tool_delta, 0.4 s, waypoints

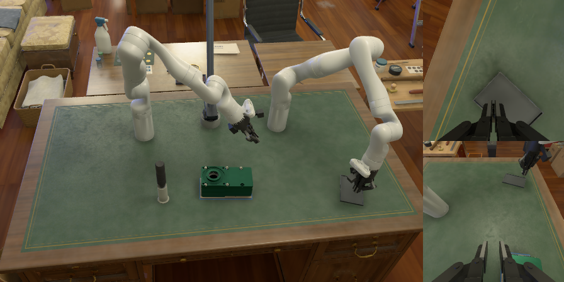R 204 1124 1142, 57 82 7, 12 0 -99, 19. L 636 1270 1003, -6 100 -3, -50 0 87, 4. Camera 1349, 2 71 70, 100 -2 0

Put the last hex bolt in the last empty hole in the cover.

R500500500 L533544490499477452497
